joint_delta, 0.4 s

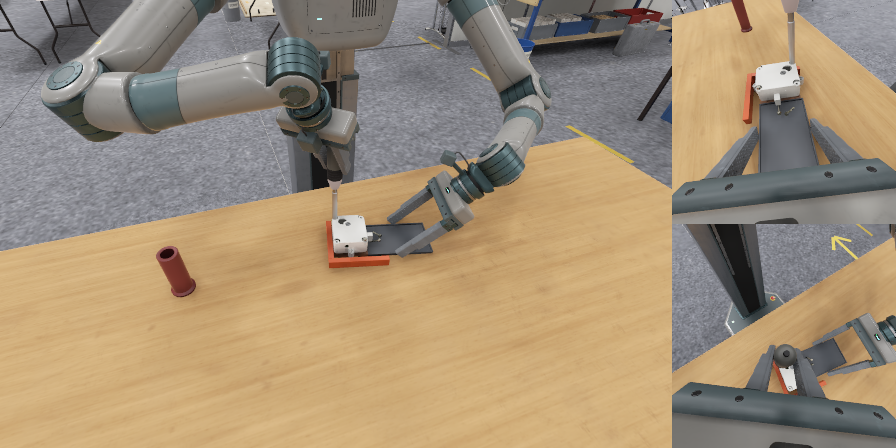R joints 59 43 -65 119 -81 90 116, 425 -122 189, -36 36 -86, 70 71 0, 32. L joints 37 30 -58 96 83 -67 120, 501 5 18, -18 -68 -71, -97 25 0, 96. Torso joints 755. Base. Camera 994 -313 589, -69 23 -69, 32 95 0

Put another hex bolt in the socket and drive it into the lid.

R511500504506508507510490 L495493500497504508495490 B500500500
